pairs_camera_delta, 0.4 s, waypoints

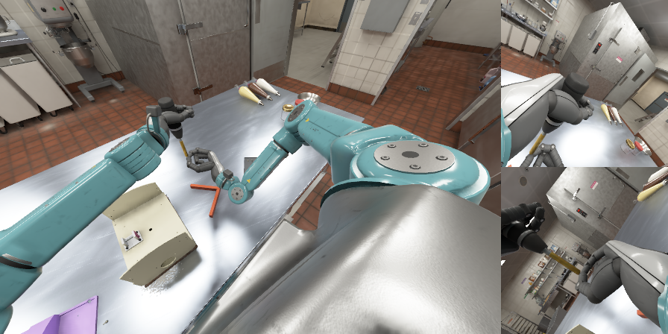R -218 -30 562, -98 -12 -16, -2 -74 67, 0, tips 19 40 106, 20 53 107, 7 45 64. L -178 -161 481, 62 -41 67, 77 50 -39, 0, tips 15 -43 123, 21 -48 125, 5 -40 122. Base. Head -48 48. Camera 613, 0 -66 -75

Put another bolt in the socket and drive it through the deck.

R: position x=+0 y=+0 z=+0 thumb thumb_x=+0 thumb_y=+4 thumb_z=-2 index index_x=+0 index_y=-3 index_z=-1 middle middle_x=+0 middle_y=+0 middle_z=+1 | L: position x=+1 y=+1 z=-1 rotation rx=-0.2 ry=-0.1 rz=+0.1 thumb thumb_x=+12 thumb_y=-32 thumb_z=-18 index index_x=-4 index_y=+34 index_z=-24 middle middle_x=+1 middle_y=+7 middle_z=-6 | base forward=+0 left=+0 turn_left=+0.0
